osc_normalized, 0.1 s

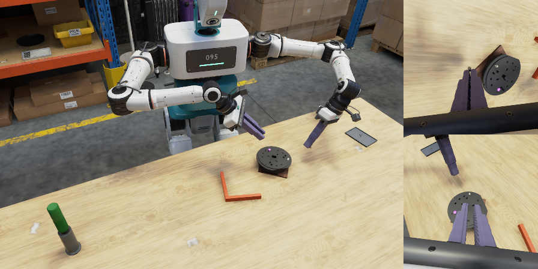R 438 118 175, 19 69 -70, 89 -42 -17, 12. L 440 330 86, 4 -42 -91, 48 -79 39, 2. Base. Camera 1249 -288 927, -74 17 -65, 22 98 0

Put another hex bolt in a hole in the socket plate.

[0.000, 0.000, 0.000, 0.000, 0.000, 0.000, 0.65, 0.004, -0.089, 0.027, -0.040, -0.078, -0.279, 0.99, 0.000, 0.000, 0.000]
